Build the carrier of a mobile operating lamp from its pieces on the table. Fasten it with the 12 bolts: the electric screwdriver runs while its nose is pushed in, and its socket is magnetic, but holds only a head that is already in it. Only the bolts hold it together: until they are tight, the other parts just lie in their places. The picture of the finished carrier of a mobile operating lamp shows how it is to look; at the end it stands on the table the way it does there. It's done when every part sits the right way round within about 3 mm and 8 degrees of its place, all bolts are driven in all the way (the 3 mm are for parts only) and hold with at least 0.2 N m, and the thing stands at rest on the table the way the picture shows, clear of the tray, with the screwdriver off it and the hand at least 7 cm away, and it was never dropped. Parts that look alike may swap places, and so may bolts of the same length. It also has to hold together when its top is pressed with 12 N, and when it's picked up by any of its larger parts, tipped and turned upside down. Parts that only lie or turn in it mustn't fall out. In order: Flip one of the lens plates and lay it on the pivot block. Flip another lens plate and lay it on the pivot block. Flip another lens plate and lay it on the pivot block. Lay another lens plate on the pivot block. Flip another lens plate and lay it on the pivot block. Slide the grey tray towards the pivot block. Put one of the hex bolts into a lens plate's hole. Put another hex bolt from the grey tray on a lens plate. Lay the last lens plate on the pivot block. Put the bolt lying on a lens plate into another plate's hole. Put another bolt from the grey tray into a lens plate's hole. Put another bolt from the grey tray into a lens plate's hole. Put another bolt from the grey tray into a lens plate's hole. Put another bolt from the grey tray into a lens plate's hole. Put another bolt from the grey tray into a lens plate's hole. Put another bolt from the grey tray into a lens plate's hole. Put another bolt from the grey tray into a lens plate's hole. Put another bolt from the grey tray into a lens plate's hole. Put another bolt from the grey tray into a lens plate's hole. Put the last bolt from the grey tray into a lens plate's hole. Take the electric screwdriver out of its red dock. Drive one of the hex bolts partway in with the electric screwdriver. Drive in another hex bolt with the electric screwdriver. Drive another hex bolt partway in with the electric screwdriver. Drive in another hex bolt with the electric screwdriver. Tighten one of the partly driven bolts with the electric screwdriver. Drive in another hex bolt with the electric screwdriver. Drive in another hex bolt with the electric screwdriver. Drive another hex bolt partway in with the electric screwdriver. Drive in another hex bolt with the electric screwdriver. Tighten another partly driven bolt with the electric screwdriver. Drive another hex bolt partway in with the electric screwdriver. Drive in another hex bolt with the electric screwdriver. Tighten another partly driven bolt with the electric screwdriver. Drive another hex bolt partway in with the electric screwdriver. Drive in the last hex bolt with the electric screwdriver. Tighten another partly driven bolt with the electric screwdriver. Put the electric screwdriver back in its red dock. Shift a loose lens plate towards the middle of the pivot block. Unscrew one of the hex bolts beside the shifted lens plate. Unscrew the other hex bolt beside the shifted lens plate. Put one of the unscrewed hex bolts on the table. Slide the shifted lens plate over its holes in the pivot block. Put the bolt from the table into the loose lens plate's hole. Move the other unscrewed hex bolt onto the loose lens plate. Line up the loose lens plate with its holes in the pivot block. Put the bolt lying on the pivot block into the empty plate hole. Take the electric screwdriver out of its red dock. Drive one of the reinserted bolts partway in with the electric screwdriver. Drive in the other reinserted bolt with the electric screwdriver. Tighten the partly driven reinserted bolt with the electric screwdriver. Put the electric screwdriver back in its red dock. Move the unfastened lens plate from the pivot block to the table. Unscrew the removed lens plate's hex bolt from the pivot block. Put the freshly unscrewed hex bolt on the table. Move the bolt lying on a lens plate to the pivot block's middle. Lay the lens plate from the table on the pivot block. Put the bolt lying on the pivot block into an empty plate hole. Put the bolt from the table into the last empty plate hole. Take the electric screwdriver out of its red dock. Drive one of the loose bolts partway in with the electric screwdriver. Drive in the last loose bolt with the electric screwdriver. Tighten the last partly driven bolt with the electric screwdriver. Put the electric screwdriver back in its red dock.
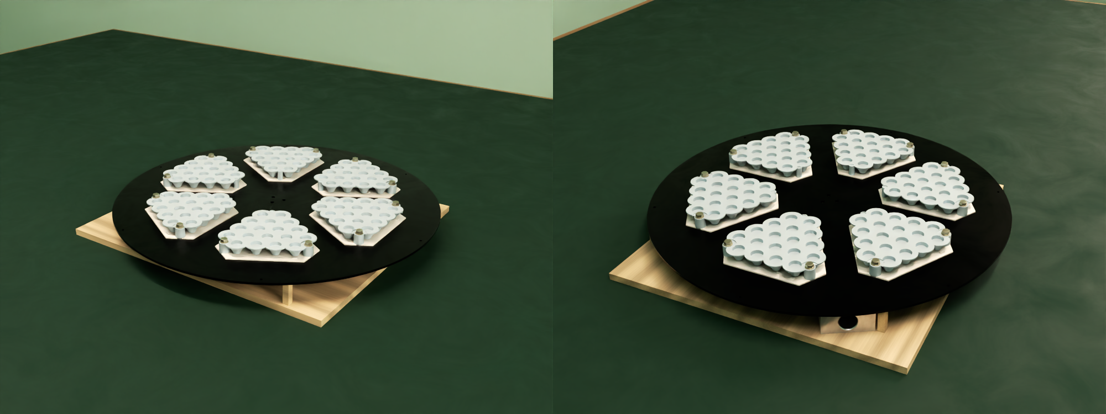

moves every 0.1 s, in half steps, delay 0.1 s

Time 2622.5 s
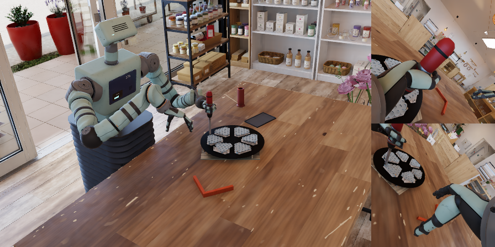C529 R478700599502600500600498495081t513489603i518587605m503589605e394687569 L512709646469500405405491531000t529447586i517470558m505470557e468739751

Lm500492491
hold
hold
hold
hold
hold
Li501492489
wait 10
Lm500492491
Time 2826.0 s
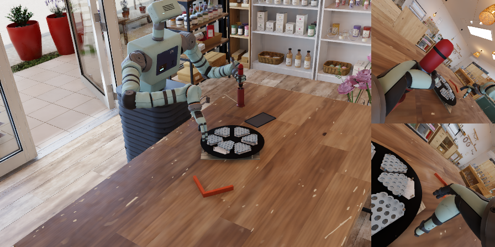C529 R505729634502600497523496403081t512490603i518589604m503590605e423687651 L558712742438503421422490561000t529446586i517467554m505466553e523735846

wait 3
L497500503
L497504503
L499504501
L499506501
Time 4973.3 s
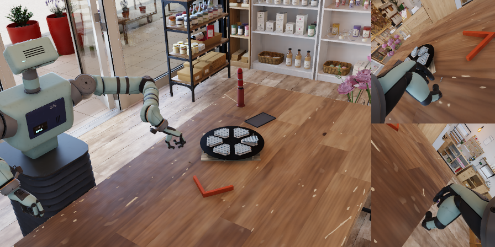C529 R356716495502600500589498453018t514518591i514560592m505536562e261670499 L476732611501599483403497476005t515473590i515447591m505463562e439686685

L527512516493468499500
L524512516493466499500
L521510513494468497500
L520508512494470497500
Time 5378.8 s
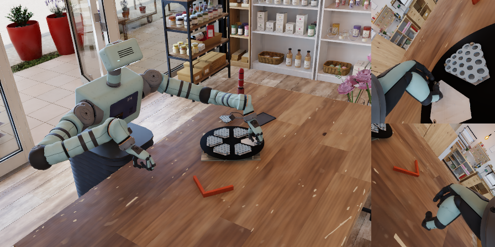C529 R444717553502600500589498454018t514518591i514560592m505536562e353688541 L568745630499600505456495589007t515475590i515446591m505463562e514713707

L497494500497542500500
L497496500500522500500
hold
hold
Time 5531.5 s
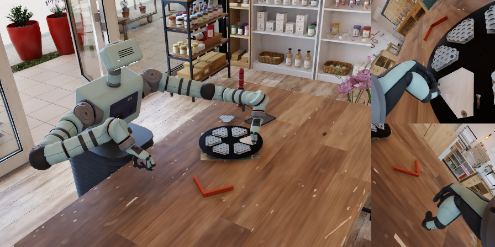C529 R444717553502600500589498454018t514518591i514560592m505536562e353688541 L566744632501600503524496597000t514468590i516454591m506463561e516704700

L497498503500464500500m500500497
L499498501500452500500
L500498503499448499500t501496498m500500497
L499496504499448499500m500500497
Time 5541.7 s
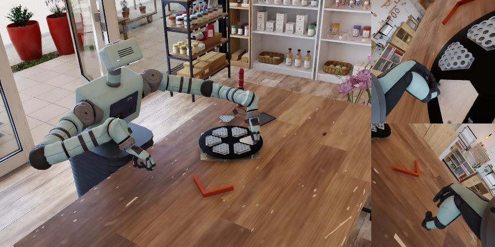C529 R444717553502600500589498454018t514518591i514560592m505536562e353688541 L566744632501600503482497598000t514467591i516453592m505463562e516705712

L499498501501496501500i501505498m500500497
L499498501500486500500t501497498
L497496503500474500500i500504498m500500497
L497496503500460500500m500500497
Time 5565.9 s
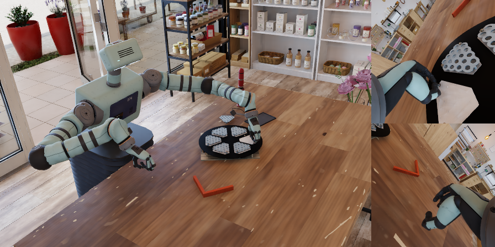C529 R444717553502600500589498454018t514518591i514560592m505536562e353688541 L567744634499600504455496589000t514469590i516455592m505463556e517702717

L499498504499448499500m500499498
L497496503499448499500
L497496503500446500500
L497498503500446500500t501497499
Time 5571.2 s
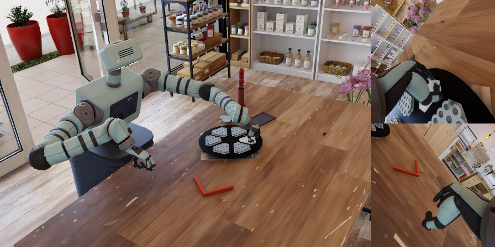C529 R444717553502600500589498454018t514518591i514560592m505536562e353688541 L565744637497600499431497428008t515475591i515446592m505463562e515698686

L497498503499536499500
L497498503499556501500
L499496501499572501500
L500494503500578500500
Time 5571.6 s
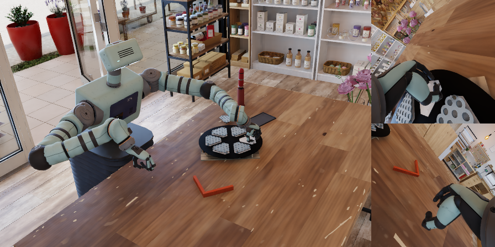C529 R444717553502600500589498454018t514518591i514560592m505536562e353688541 L566744636497600500411497455008t515475591i515446592m505463562e517699697

L499494504500578500500e506500564
L499496501499578501500
L499498501499578501500
L500496503497578500500
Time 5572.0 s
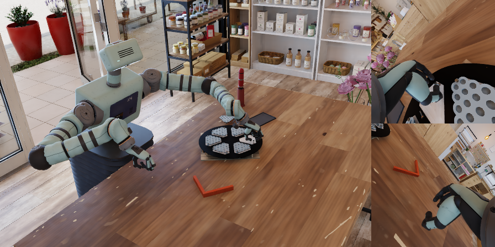C529 R444717553502600500589498454018t514518591i514560592m505536562e353688541 L566744636497600502401497513008t515475591i515446592m505463562e518700711

L501496501497578500500
L501498501499578501500
L501498501499578501500
L500496500499580501500
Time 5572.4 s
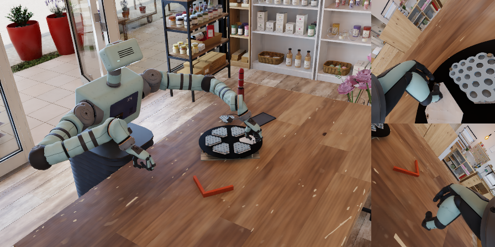C529 R444717553502600500589498454018t514518591i514560592m505536562e353688541 L567744635498600504426496567008t515475591i515446592m505463562e517701718

L500496500499574501500
L497496500499560501500
L497496500499542501500
L497496500497522500500
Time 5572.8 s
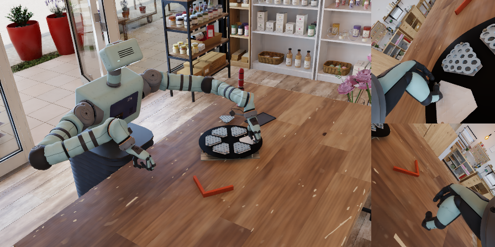C529 R444717553502600500589498454018t514518591i514560592m505536562e353688541 L567744634499600504468496595008t515475591i515446592m505463562e517703715

hold
L499496501500500500500
hold
hold
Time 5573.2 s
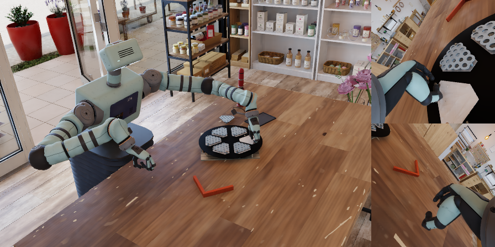C529 R444717553502600500589498454018t514518591i514560592m505536562e353688541 L566743633500600503474497596008t515475591i515446592m505463562e517703715

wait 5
Li500501500
Lt500495500i501506500
L499498504
Lt500496500i501506500
L499496501i500506500
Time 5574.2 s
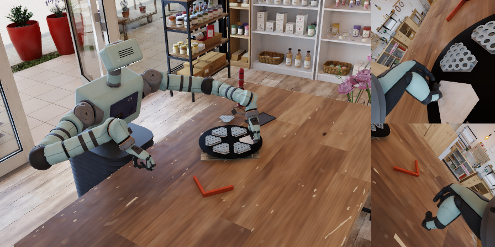C529 R444717553502600500589498454018t514518591i514560592m505536562e353688541 L567744634500600503473497596002t515471591i516451592m505463562e517703715

Lt500498500i500506499
Lt500498500
Lt500497500i500501499
Lt500496500
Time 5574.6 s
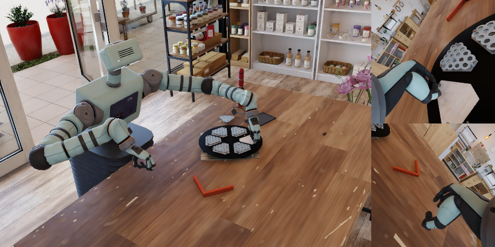C529 R444717553502600500589498454018t514518591i514560592m505536562e353688541 L567744633500600503473497596000t515469591i516455592m506463562e517703715

Lt500500499i500501499
Lt500498498i501504498
L499498501t500497497i501506497m500500497
hold
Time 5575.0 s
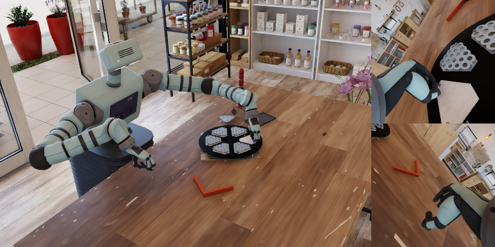C529 R444717553502600500589498454018t514518591i514560592m505536562e353688541 L567744633500600503473497596000t515469590i516455592m506463562e517703715

L497498503500494500500
L497498503500482500500m500500497
L497498503500470500500
L497496503500458500500m500500497
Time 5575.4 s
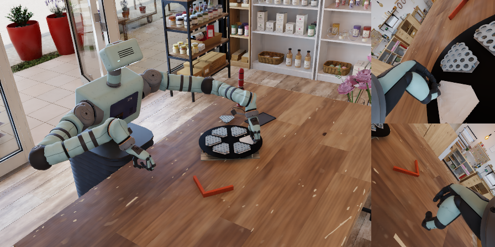C529 R444717553502600500589498454018t514518591i514560592m505536562e353688541 L567744633499600503464497593000t514469590i516455592m506463558e517702716

L497496503500452500500m500500497
L497496503500450500500
L496498504500450500500m500500498
L496498504501450499500
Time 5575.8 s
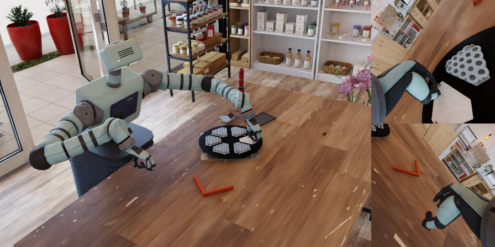C529 R444717553502600500589498454018t514518591i514560592m505536562e353688541 L567744634498600503434496575000t514469590i516455592m506463555e517700718

L497498503501450499500t501497499
L497498503499450499500
L497498503499450499500
L496498501500450500500
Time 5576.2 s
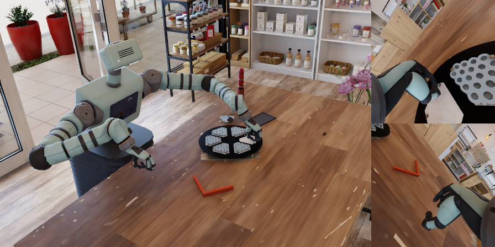C529 R444717553502600500589498454018t514518591i514560592m505536562e353688541 L567744635498600502410497544000t514469590i516455592m506463554e517699715

L496498501500448500500
L496498501501448499500
L496498501501450499500e500494458
L494498500500450500500
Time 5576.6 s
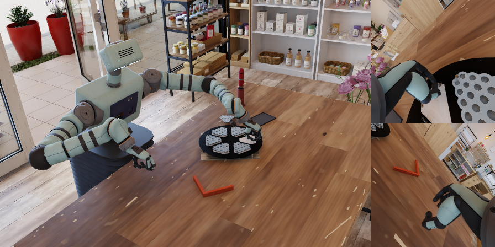C529 R444717553502600500589498454018t514518591i514560592m505536562e353688541 L567744636497600501400497507000t514469590i516455592m506463554e518698708

L494498500500450500500
L496498499500450500500
L494498497500450500500
L493496499501450499500
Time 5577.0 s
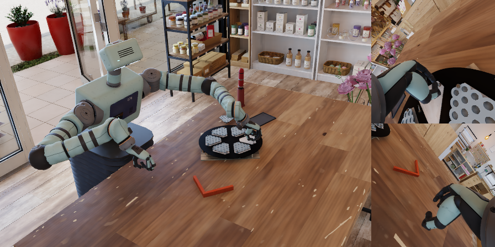C529 R444717553502600500589498454018t514518591i514560592m505536562e353688541 L566744637497600499405497469000t514469590i516455592m506463554e517698699

L494496497501450499500
L494496497500450500500t501497498
L496496499500456500500
L496498499500468500500
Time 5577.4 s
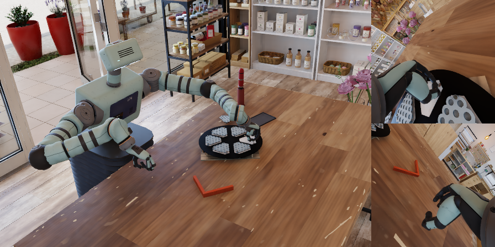C529 R444717553502600500589498454018t514518591i514560592m505536562e353688541 L565744637497600498423497436000t514469590i516455592m506463554e515697688

L496498499500480500500
hold
Lt501497499
hold
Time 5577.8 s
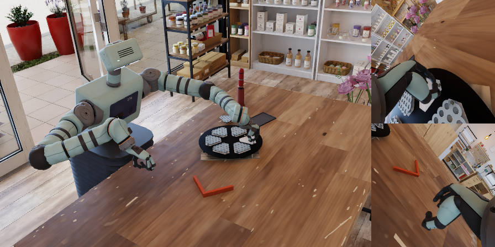C529 R444717553502600500589498454018t514518591i514560592m505536562e353688541 L565744637497600498431497427000t514469590i516455592m506463554e515697686

L494498500500500500500
hold
hold
Lt501498499i501504498
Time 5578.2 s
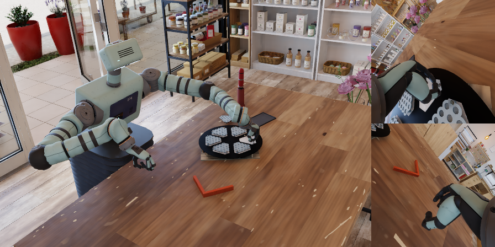C529 R444717553502600500589498454018t514518591i514560592m505536562e353688541 L565744637498600498432497427000t515469590i516455592m506463554e515697686

Lt500499500i500501500
Lt500501500i500499500
Lt500502500i500498500
Lt500503500i500498500
Lt500503500i500497500
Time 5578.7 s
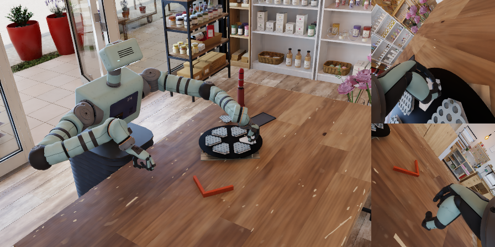C529 R444717553502600500589498454018t514518591i514560592m505536562e353688541 L565744636497600498431497427000t515470591i516453592m506463554e515697686

Lt500506500i499492499m500500502
Lt500504500i499492499m500501505
Li499495499m500500505
Li500499500m500500505
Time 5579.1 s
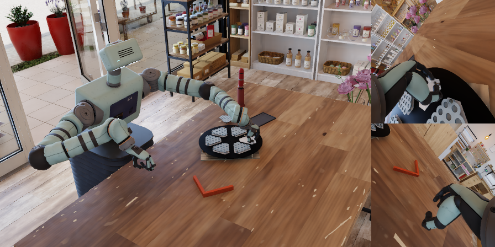C529 R444717553502600500589498454018t514518591i514560592m505536562e353688541 L565744636497600498431497427008t515475590i515445591m506464558e514697685

Lm500500504
hold
Li500501500
hold
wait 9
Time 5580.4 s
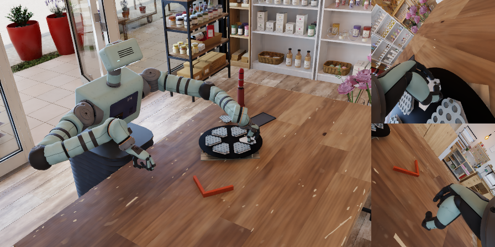C529 R444717553502600500589498454018t514518591i514560592m505536562e353688541 L565744636497600498431497427008t515475591i515446591m506464562e514697686

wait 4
L497496503500514500500
L499496504500532500500
L500496506500552500500
L500498503500570500500
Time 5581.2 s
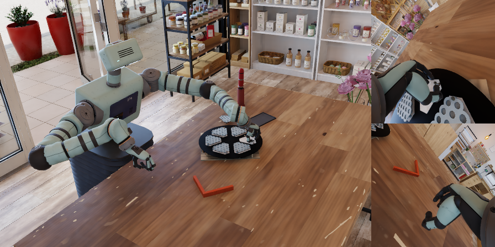C529 R444717553502600500589498454018t514518591i514560592m505536562e353688541 L565744636497600499416497445008t515475591i515446591m506464562e516698692

L499498504499578501500
L499496504499580501500
L500496503499582501500e504500564
L500496503497582500500
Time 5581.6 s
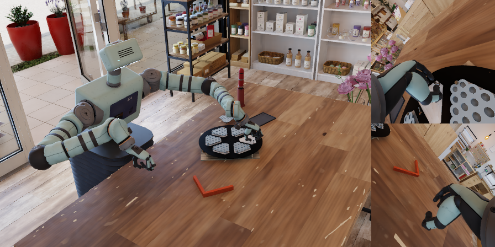C529 R444717553502600500589498454018t514518591i514560592m505536562e353688541 L566744636497600502400497504008t515475591i515446591m506464562e518699707

L500496503497580500500
L501496501499580501500
L500496500499582501500
L500496500497580500500
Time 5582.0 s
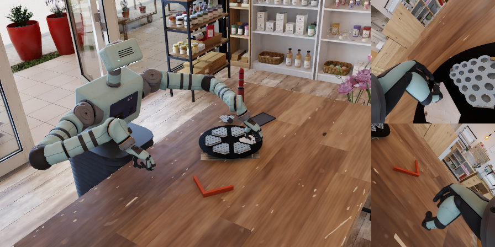C529 R444717553502600500589498454018t514518591i514560592m505536562e353688541 L566744635498600504421496562008t515475591i515446591m506464562e517699717

L500496503499580501500
L500496503499582501500
L500496500499580501500
L500496500500578500500
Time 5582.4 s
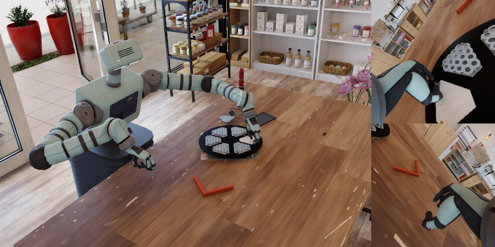C529 R444717553502600500589498454018t514518591i514560592m505536562e353688541 L566743634499600504472496596008t515475591i515446591m506464562e517702715

L500496500499568499500
L497496500497550500500
L496496501500528500500
hold
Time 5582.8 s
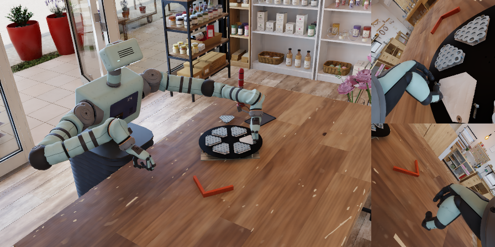C529 R444717553502600500589498454018t514518591i514560592m505536562e353688541 L566743633501600503510497599008t515475591i515446591m506464562e517703707

L499496501
L499498501500500500500
hold
hold
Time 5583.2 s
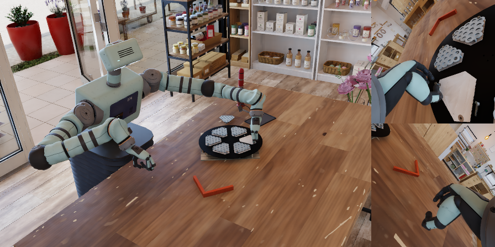C529 R444717553502600500589498454018t514518591i514560592m505536562e353688541 L566743633501600503511497599008t515475591i515446591m506464562e517703706

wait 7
L497496503t500496500i501505500
hold
L497496503t500496500
Li500505500
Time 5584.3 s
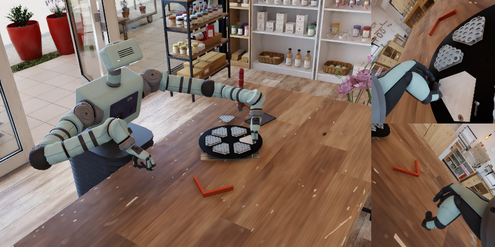C529 R444717553502600500589498454018t514518591i514560592m505536562e353688541 L566743633501600503511497599002t515472591i516451591m506464562e517703706

Li500505500
Lt500498500
Lt500497500i500499500
Lt500496500i500498500
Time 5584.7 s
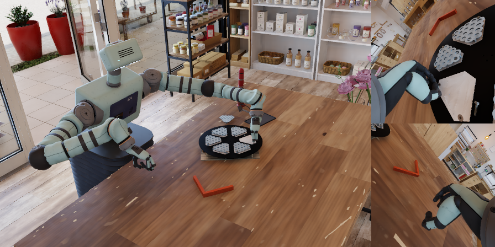C529 R444717553502600500589498454018t514518591i514560592m505536562e353688541 L566743633501600503511497599000t515470591i516455592m506464562e517703706

Lt500496500
Lt500496500
Lt500496500
Lt500499499i500502499
